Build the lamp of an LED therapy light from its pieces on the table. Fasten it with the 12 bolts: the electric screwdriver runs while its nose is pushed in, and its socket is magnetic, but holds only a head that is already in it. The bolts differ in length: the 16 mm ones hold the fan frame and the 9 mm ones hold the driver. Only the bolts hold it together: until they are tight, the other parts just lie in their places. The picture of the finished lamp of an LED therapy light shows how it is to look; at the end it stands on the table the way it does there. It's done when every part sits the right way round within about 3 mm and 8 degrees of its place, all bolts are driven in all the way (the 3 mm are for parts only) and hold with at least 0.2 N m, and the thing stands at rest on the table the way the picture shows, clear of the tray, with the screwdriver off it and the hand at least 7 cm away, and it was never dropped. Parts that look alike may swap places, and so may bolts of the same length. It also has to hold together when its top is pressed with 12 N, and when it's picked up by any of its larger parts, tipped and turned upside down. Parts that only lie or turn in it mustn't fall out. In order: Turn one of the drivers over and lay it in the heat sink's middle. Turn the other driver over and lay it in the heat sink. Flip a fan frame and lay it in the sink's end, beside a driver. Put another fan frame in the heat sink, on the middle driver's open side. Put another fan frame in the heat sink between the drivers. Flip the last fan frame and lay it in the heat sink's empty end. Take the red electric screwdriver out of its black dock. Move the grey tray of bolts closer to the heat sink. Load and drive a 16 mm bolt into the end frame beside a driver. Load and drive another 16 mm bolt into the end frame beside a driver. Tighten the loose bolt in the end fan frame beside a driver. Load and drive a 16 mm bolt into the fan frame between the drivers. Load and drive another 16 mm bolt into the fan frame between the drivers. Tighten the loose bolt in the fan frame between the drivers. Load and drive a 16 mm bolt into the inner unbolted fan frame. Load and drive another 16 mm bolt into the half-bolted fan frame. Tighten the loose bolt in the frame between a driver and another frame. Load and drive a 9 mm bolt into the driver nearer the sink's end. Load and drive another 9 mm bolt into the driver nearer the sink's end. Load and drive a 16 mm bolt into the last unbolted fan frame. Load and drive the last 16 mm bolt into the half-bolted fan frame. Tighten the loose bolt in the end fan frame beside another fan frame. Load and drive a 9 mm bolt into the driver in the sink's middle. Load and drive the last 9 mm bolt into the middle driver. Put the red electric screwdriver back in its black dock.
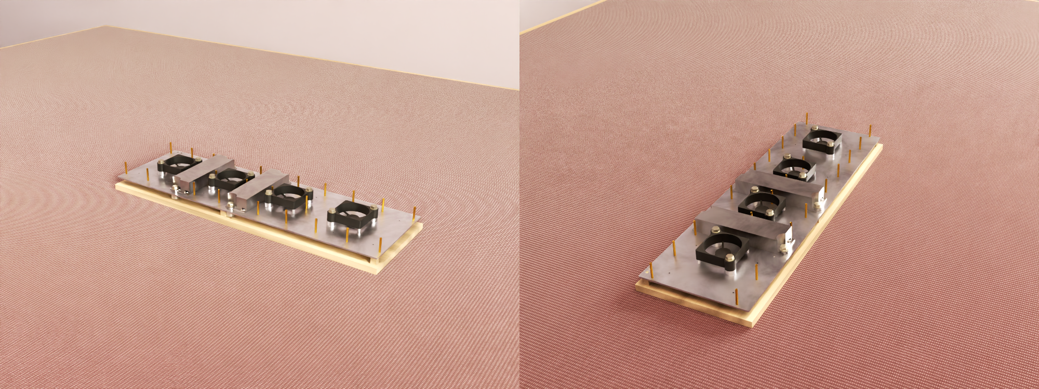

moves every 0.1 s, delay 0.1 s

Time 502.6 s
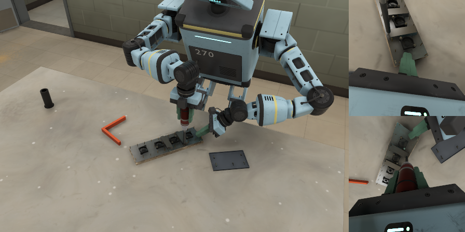C540 R509691472499600500591501459036e457645529 L523725486425567504507501600000e640675481

R499500498
R499500498 L501505501
R500500499
R501501501
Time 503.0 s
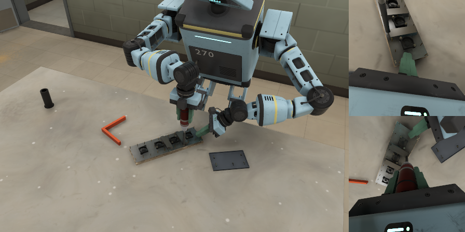C540 R509691471499600500591501459036e458645529 L523725486425566504507501600000e640675481

R500503502 L501504500
R500504502
R500499500500500500500 L501505500
hold
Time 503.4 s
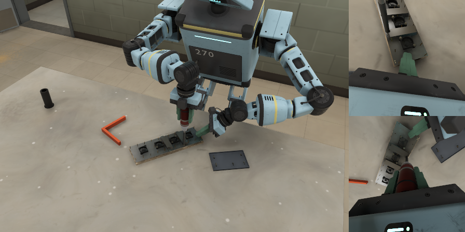C540 R509691472499600498591500459036e457645529 L523725486425567504507501600000e640675481

R500500500
hold
hold
hold
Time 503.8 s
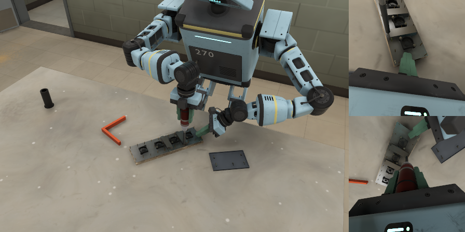C540 R509691472499600499591501459036e457646529 L523725486425566504507501600000e640675481

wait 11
R500500500
R500502500500500499500
R500504500
R500505500 L501505500
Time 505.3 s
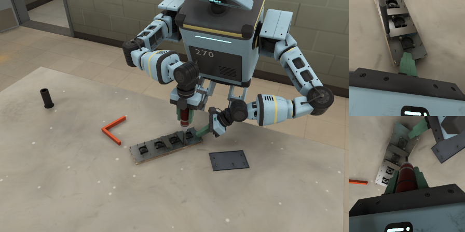C540 R509692472500600499591500459036e457646529 L523725486425566504507501600000e640675481

R500506500
R500507500
hold
R500505500501500500500
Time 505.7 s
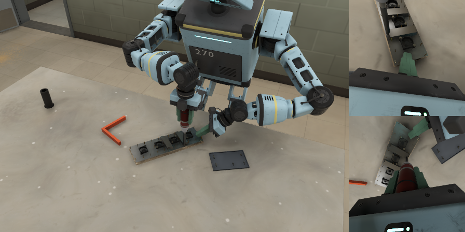C540 R509693472499600499591500459036e457647529 L523725486425566504507501600000e640675481

hold
hold
hold
R500505500
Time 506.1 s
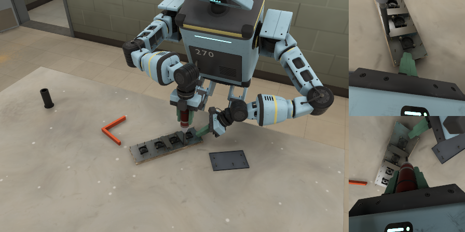C540 R509693472499600499591500459036e457647529 L523725486425566504507501600000e640675481

hold
hold
R500505501
R500506501
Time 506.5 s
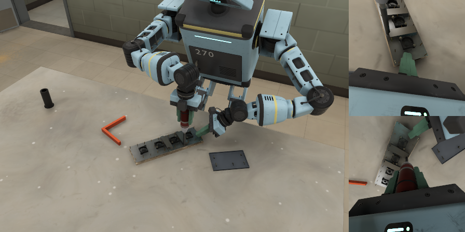C540 R509694472499600499591500460036e457647529 L523725486425566504507501600000e640675481

hold
R499505500
hold
R500505500
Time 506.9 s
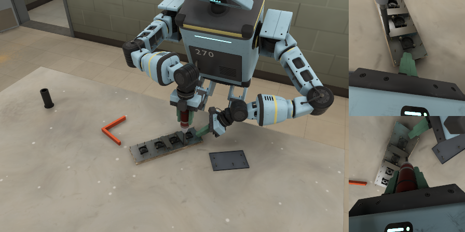C540 R509694472499600499591500460036e457647529 L523725486425566504507501600000e640675481

hold
hold
hold
hold
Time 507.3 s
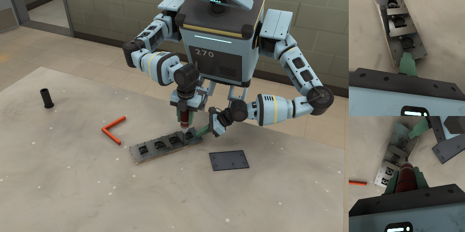C540 R509694472499600499591500460036e457647529 L523725486425566504507501600000e640675481

hold
hold
R500505500
hold
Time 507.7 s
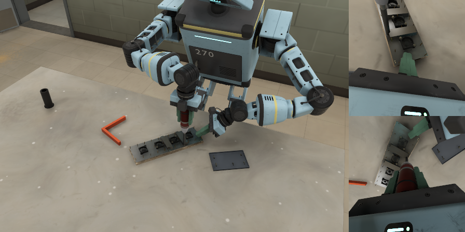C540 R509694472499600499591500460036e457647529 L523725486425566504507501600000e640675481

hold
R500506501
hold
R499505500
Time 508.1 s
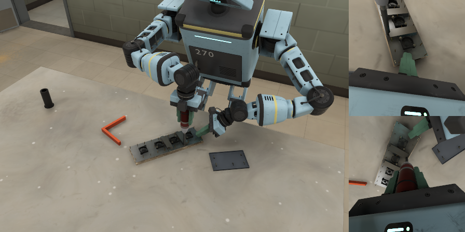C540 R509694472499600499591500460036e457647529 L523725486425566504507501600000e640675481

hold
R500505500
hold
hold
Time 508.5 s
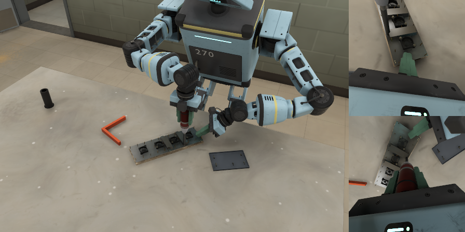C540 R509694472499600499591500460036e457647529 L523725486425566504507501600000e640675481

hold
hold
hold
hold
